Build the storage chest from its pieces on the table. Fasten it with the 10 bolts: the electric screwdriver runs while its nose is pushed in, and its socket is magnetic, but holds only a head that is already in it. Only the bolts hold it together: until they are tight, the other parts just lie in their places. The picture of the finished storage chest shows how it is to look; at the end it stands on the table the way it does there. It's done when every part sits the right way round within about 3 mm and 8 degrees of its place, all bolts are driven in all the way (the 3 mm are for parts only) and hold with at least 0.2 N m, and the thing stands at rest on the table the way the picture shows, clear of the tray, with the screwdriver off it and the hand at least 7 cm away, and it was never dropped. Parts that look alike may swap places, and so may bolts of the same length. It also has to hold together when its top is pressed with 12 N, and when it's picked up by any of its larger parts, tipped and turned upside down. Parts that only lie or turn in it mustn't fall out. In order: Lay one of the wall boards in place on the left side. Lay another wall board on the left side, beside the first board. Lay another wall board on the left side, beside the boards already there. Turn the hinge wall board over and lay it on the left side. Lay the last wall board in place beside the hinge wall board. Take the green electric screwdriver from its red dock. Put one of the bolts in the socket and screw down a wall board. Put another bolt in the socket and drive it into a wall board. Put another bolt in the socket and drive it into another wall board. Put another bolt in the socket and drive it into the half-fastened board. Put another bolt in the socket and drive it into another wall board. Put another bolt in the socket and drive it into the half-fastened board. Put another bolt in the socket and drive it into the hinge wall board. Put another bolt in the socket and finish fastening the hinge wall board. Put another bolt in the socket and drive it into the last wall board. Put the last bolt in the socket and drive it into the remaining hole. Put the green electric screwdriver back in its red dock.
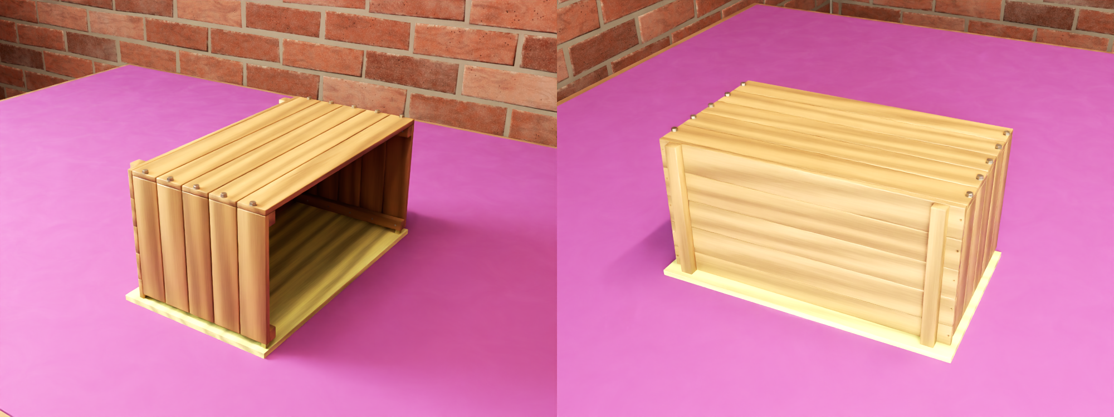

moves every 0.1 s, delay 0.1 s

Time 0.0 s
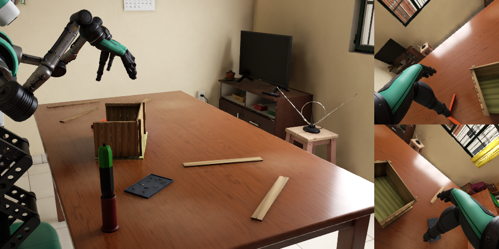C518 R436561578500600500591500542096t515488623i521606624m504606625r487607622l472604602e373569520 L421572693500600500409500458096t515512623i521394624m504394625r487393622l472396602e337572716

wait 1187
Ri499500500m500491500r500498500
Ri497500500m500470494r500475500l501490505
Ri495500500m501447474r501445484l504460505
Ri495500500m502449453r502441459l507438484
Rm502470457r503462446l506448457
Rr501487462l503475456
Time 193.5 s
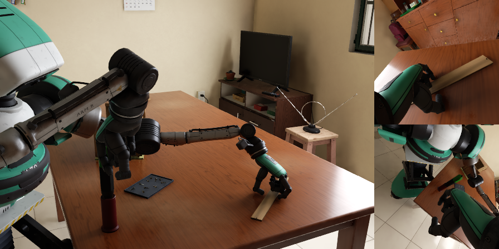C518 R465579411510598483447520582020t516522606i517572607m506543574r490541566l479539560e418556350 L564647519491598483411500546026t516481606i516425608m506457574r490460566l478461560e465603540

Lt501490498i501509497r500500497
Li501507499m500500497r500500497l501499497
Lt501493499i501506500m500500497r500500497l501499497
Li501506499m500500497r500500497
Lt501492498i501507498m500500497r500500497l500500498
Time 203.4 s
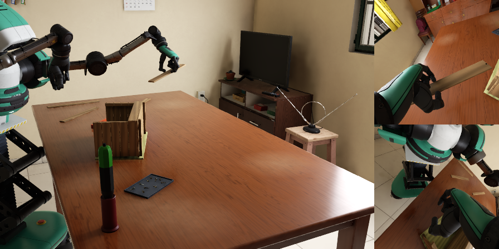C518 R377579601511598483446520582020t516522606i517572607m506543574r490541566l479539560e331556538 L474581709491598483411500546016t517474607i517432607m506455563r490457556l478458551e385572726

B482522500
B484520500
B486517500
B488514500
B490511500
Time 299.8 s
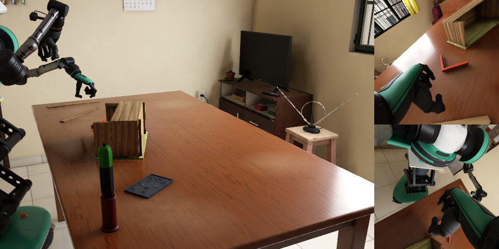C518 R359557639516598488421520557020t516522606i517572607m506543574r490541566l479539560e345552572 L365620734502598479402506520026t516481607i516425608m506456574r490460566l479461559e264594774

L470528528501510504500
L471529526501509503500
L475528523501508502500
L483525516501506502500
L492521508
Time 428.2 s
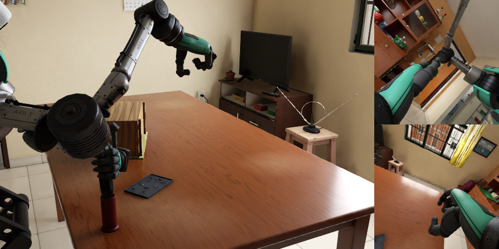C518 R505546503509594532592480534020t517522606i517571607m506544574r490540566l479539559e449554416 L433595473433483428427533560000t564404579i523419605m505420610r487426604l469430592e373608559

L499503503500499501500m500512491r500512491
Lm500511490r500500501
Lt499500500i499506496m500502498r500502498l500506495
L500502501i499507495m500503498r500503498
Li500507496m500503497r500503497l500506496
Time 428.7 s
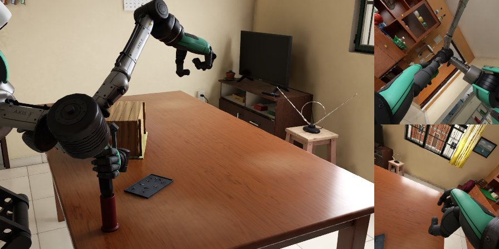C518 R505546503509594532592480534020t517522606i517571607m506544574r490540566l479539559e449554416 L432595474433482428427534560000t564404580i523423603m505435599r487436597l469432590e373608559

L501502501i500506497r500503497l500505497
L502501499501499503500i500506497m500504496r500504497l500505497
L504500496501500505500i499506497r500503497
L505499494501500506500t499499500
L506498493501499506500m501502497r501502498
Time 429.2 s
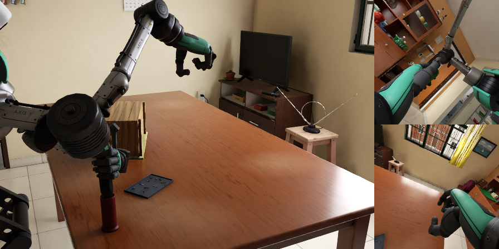C518 R505546504509594532592480534020t517522606i517571607m506544574r490540566l479539559e449554416 L433595472433480429427532560000t564404580i523428600m504439596r487441594l469436588e373609558

L505497492501499506500m501502497
L505497491500500506500t499500500i500503498m500502497r500502498
L504496491500500504500t499500500i500503498m500502497r500502498l500501499
L503496493500500503500i500503498m500502497r500502498
L501496496i500503498m500502497r500502498l500501499
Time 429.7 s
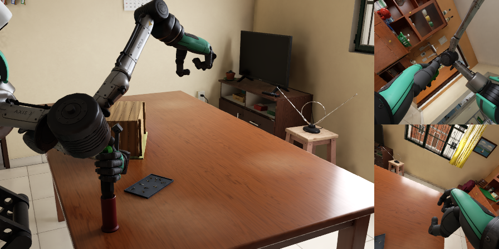C518 R505546504509594532592480534020t517522606i517571607m506544574r490540566l479539559e449554416 L436594468436475428424524560000t564404580i522431599m505444594r488444591l469439586e375608555

Li500503498m500502497r500502498l500501499
L498496499i500503498m500502497r500502498l500501499
L499496500m500502497r500502498l500501499
L499496500i500503498m500502497l500501499
L500495500r500502498l500501499
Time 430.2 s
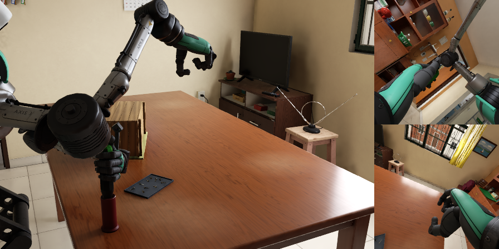C518 R505546504509594532592480534020t517522606i517571607m506544574r490540566l479539559e449554416 L436592468436474428423524560000t564404580i522435598m505448592r488447589l469440585e375608555

L500495500i500503498m500502497l500501499e503497504
L500495500
L500495500i500503498m500502497r500502498l500501499
L500494499
Li500503498m500502497
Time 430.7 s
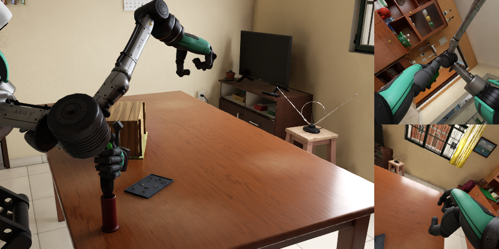C518 R505546504509594532592480534020t517522606i517571607m506544574r490540566l479539559e449554416 L437590468436474428423524560000t565405580i522438597m505450590r488449588l469441583e376607556

L499497500r500502498l500501499
Li500503498m500502497
hold
Lm500501496r500501498l500501499
Li500502498m500501496r500501498
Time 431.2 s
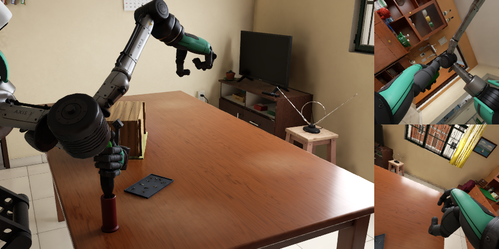C518 R505546504509594532592480534020t517522606i517571607m506544574r490540566l479539559e449554416 L437589468436474428423524560000t565405580i522440597m505452589r488451587l469442583e376607557

Li500502498m500501496
Li500502498r500501498l501501499
Li500502498m500501496r500501498
Li500502498
Li500502498m500501496r500501498l500501499
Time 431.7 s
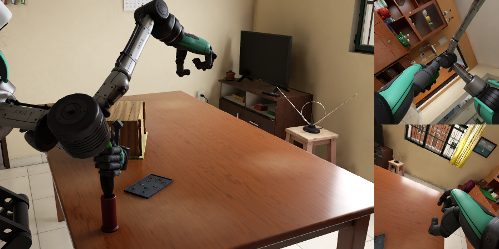C518 R505546504509594532592480534020t517522606i517571607m506544574r490540566l479539559e449554416 L437590468436474428423524560000t565405580i522442596m505454588r488453586l470444582e376607557

Li500502498
Li500502498m500501496r500501498
Li500502498l500501499
Li500502498m500501496r500501498
Li500502498
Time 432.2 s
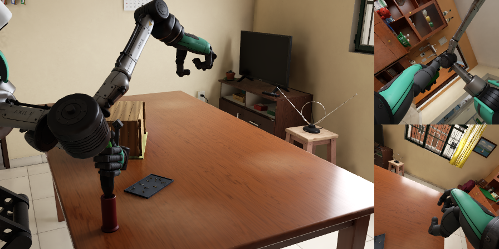C518 R505546504509594532592480534020t517522606i517571607m506544574r490540566l479539559e449554416 L437590468436474428423524560000t565405579i522443596m505455587r488453586l470445582e376607556

Li500502498m500501496r500501498l500501499
Li500502498
Lm500501496r500501498
Li500502498
Lm500501496r500501497l500501499
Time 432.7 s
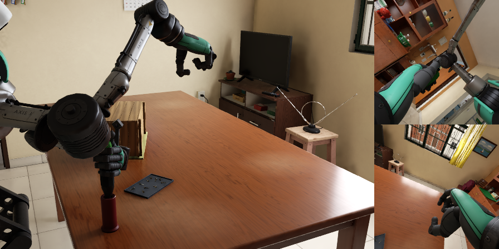C518 R505546504509594532592480534020t517522606i517571607m506544574r490540566l479539559e449554416 L437590468436474428423524560000t565405579i522444595m505456587r488454585l470446582e376607556

Li500502498
Lm500501496
Li500502498r500501497
Lm500501496
hold
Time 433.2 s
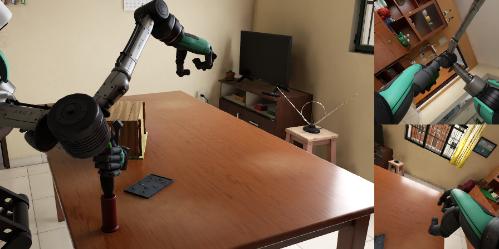C518 R505546504509594532592480534020t517522606i517571607m506544574r490540566l479539559e449554416 L437590468436474428423524560000t565405579i522445595m505457586r488455585l470446581e376607556

Li500502498r500501497
Lm500501496l501501499
hold
Li500502498r500501497
Lm500501496l500501499
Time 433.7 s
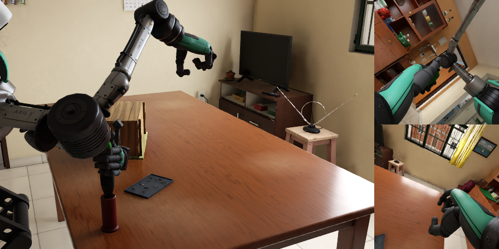C518 R505546504509594532592480534020t517522606i517571607m506544574r490540566l479539559e449554416 L437590468436474428423524560000t565405579i521446595m505457586r489456584l471447581e376607556

hold
Li500502498r500501497
Lm500501496l500501499
hold
Li501502498r500501497
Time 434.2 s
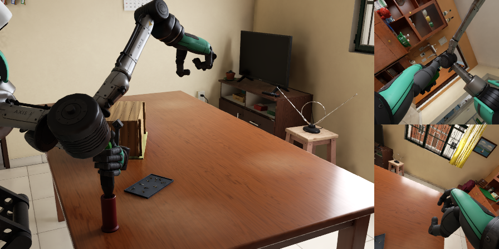C518 R505546504509594532592480534020t517522606i517571607m506544574r490540566l479539559e449554416 L437590468436474428423524560000t565405579i521447594m505458585r489457583l471448581e376607556

Lm500501496l500501499
hold
Li499502497m500501495r500501497
hold
hold
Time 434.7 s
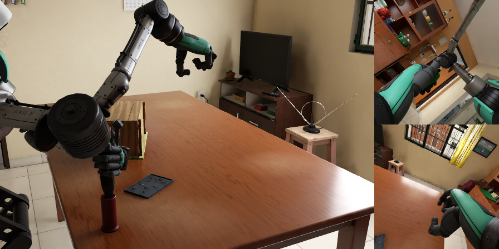C518 R505546504509594532592480534020t517522606i517571607m506544574r490540566l479539559e449554416 L437590468436474428423524560000t566405579i522448594m505460585r489458583l471449581e376607556

Li500502497r500501497
hold
Lm500500495
Li500502497r500501497l500501499
Lm500500495
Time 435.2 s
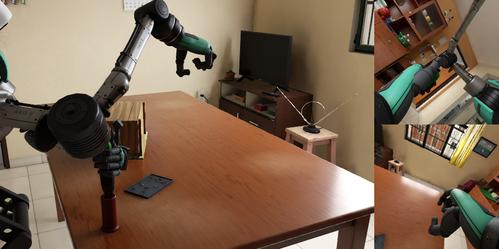C518 R505546504509594532592480534020t517522606i517571607m506544574r490540566l479539559e449554416 L437590468436474428423524560000t565405579i521449593m505460584r489459583l471449581e376607556

hold
Li500502497m500500495r500501497l500501498
hold
Lm500500495
Lr500501497
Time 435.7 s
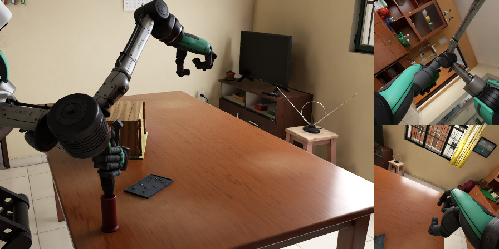C518 R505546504509594532592480534020t517522606i517571607m506544574r490540566l479539559e449554416 L437590468436474428423524560000t566405579i522450592m505461583r489460582l470450580e376607556

Li500502497m500500495
hold
Lr500501496
Lm500500495
hold
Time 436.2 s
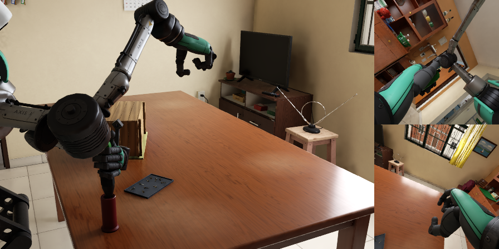C518 R505546504509594532592480534020t517522606i517571607m506544574r490540566l479539559e449554416 L437590468436474428423524560000t566405579i522451592m506461583r489461581l470450580e376607556

Li500502497
hold
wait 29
L499494499
L498488499
L498479500501500499500
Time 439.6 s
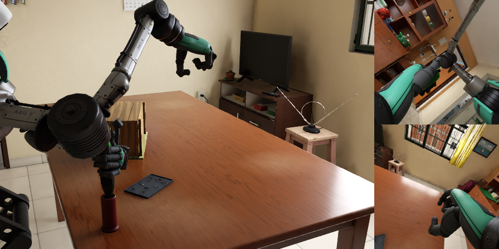C518 R505546504509594532592480534020t517522606i517571607m506544574r490540566l479539559e449554416 L437588467436474428423524560000t566405579i522451592m506462583r489461581l470450580e376607557

L499471500
L500464500m500500495
L501460500
L501459500e510489509
L500459500
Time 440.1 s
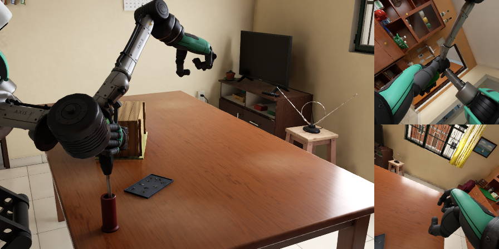C518 R505546504509594532592480534020t517522606i517571607m506544574r490540566l479539559e449554416 L437572467436474428423524560000t566405579i522451592m506462583r489461581l470450580e378605560

L499465500i500502497
L498473501
L498484501e504494505
L499493500
hold
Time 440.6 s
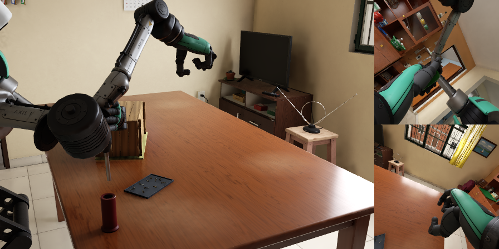C518 R505546504509594532592480534020t517522606i517571607m506544574r490540566l479539559e449554416 L436559468436474428423524560000t566405579i522452592m506462582r489461581l470450580e382600563

hold
hold
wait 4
B500506500
B501519502
B503535503
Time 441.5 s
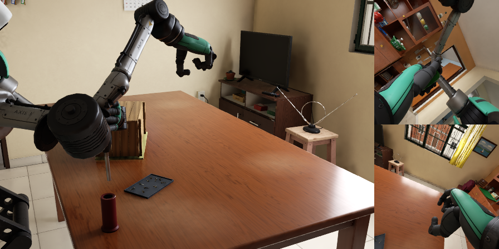C518 R505546504509594532592480534020t517522606i517571607m506544574r490540566l479539559e449554416 L436559468436474428423523560000t566405579i522452592m506462582r489461581l470450580e382600564

B504547504
B504554504
B504554504
B504547504
B502534503
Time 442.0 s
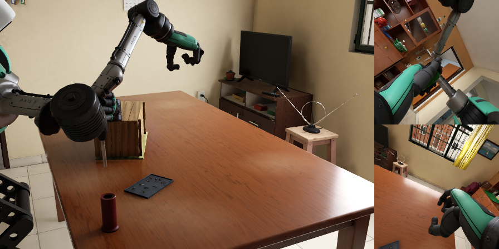C518 R496546530508594532591480535020t517522606i517571607m506544574r490540566l479539559e442554440 L428559493437474427423524559000t566405579i522452592m506462582r489461581l470450580e373600586

B501517501
hold
hold
hold
hold
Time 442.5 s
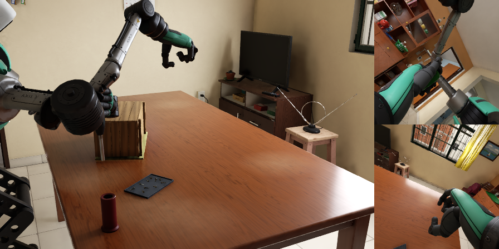C518 R494546537508594532591480535020t517522606i517571607m506544574r490540566l479539559e439554449 L426559500437474427422523558000t566405579i522452592m506462582r489461581l470450580e370600595

hold
hold
hold
hold
hold
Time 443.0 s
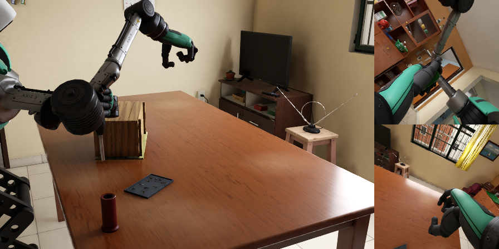C518 R493546538508594532591480535020t517522606i517571607m506544574r490540566l479539559e439554449 L426559501437474427422524558000t566405579i522452592m506462582r489461581l470450580e369600595

hold
hold
hold
hold
hold
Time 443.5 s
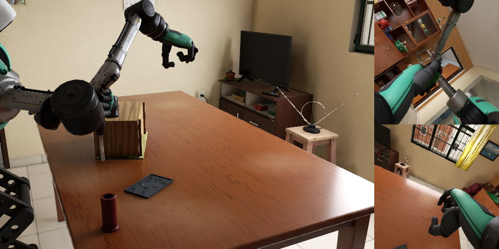C518 R493546538508594532591480535020t517522606i517571607m506544574r490540566l479539559e439554449 L426559500437474427422524558000t566405579i522452592m506462582r489461581l470450580e370600595

hold
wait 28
R497499499500499500500t501505500i500496500 L500498502500499500500
R490499498499495500500t501510500i501490500 L502494508500498501500
R480499495498491500500t501511500i501488500 L505489517500495502500
R470498492497487500500t500508500i501493500 L508483527501492504500
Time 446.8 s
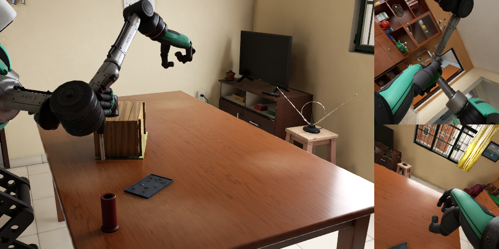C518 R491546537507595532590480540011t517529607i518565608m506544574r490540566l479539559e439555448 L427557502439473426421523557000t566405579i522452592m506462582r489461581l470450580e369600595

R467503491497484500500t500505500i501495500 L511479535500489506500e486500520
R471517493497482501500t499500500i500499500 L514476539500487506500
R478532495497481501500t500493500i500498500m500500499l500500499 L517476538501485506500
R486544496496481501500t500494500i500498500r500501499 L519475536501484506500
R491549498496481501500m500500499 L520475533501483506500
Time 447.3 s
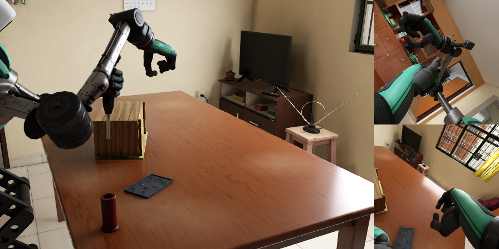C518 R477554533498596527574483565005t517531607i518559608m506544574r490540566l479539559e435559439 L435547520461468414408513537000t566405579i522452592m506462582r489461581l470450580e363598607

R494551500497482501500m500500499 L520475531502482505500
R496551501497483501500 L519476528503482504500
R498551500497483500500 L517478527503482504500
R498551499497483500500e494513497 L516479525503482503500
R498551500497483501500 L517480523503482503500
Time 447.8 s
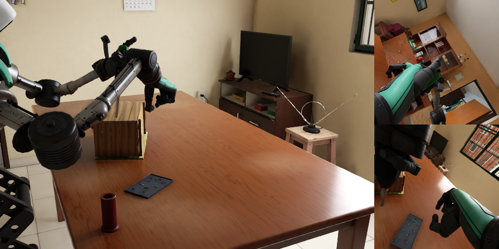C518 R474581533490598519549489586006t517529607i519557608m506543572r490541565l479539559e431568434 L446535535492469405400504507000t566405579i522452592m506462582r489461581l470450580e359586622

R497550500497483501500 L518480520503482503500
R495550499497483500500 L518480520504482502500
R495550499497484500500 L517479521504482501500e492417520
R496549500497484500500 L518480523504481501500i500502497m499500495
R496549501497483500500 L520480523504481501500
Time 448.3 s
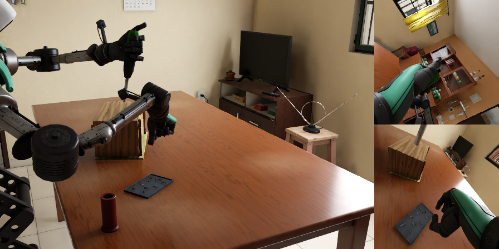C518 R472608532484598509522494597006t517529607i519557608m506543572r490541565l479539559e429576436 L457525546523473406403501476000t566405579i522452591m506462582r489461581l470450580e357555635

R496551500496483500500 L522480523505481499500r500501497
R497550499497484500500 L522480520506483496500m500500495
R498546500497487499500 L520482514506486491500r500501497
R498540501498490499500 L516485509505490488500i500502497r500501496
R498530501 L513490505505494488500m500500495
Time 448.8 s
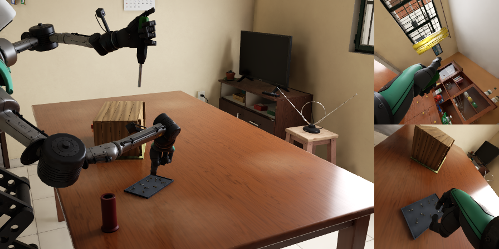C518 R471633532483598499494500600006t517529607i519557608m506543572r490541565l479539559e429584445 L468516557547477415414512450000t566405579i521453591m505463581r489462580l470450580e357532633

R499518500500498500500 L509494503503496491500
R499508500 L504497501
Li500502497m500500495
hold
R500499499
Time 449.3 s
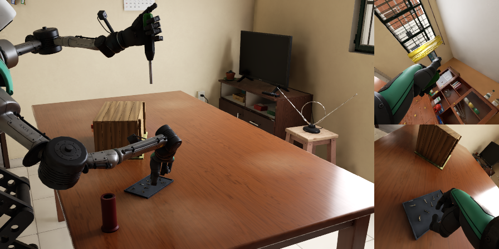C518 R470640532482598498491500600006t517529607i519557608m506543572r490541565l479539559e428587448 L471514558549474417419522446000t566405579i521453591m505464581r489463579l470450579e361536632

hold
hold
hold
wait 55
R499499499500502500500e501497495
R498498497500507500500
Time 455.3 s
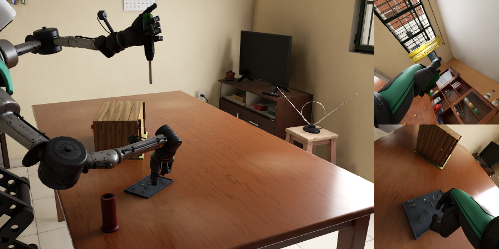C518 R471640532483598498491500600006t517529607i519557608m506543572r490541565l479539559e428587448 L471514558549474417419522446000t566405579i521454590m505464581r489463579l470450579e361536632

R497497495500513500500
R497496494500517500500
R496496493500518500500
R496496493500518500500
R496496494500519500500
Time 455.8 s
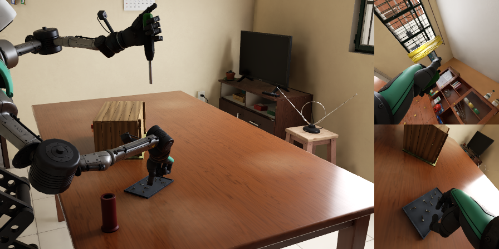C518 R469639530483598502514500599006t517529607i519557608m506543572r490541565l479539559e425585440 L471514558549474417419522446000t566405579i521454590m505464581r489463579l470450579e361536632

R496496495500519500500
R495496495500519500500
R496496494500519500500
R496496494500519500500
R496496494500519500500
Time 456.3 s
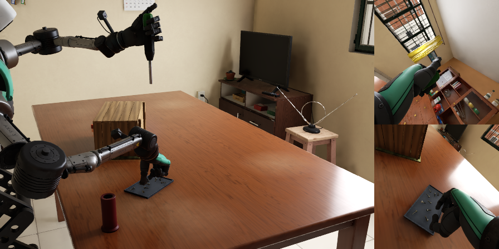C518 R468637527484598508546501589006t517529607i519557608m506543572r490541565l479539559e421583430 L471514558549474417419522446000t566405579i521454590m505464581r489463579l470450579e361536632

R496496494500519500500
R496497494500519500500
R496497494500519500500
R495497494500519500500
R496498494500519500500 Lm500500495
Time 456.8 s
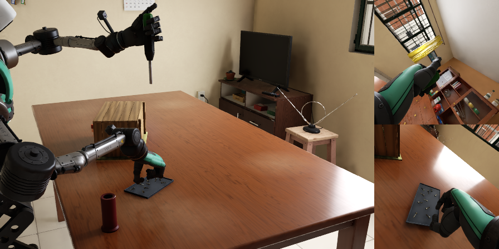C518 R466636524488598512573500568006t517529607i519557608m506543572r490541565l479539559e417582425 L471514558549474417419522446000t566405579i521454590m505464581r489463579l470450579e361536632

R496501494499518500500
R496506495499515500500
R498512498500510500500 Lr500500496
R499514499e499504502 Li500502497
R500508500
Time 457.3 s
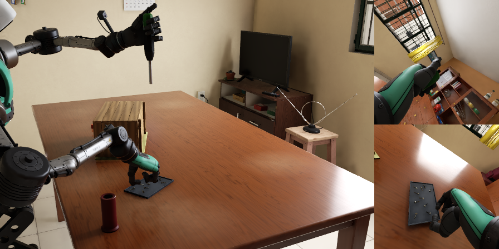C518 R465638522492599515589500545006t517529607i519557608m506543572r490541565l479539559e414584424 L471514558549474417419522446000t566405579i521454590m506464580r489463579l470450579e361536632

hold
Lr500500496l501501499
hold
hold
Lm500500495r500500496
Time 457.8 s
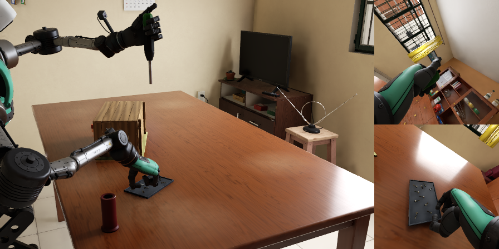C518 R465640522492599515590500544006t517529607i519557608m506543572r490541565l479539559e415584424 L471514558549474417419522446000t566405579i521454590m506465580r489463579l471451579e361536632

hold
Ll500501499
hold
Lr500500496
Li500502497m499500495
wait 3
Lr500500496
Lm500500495
hold
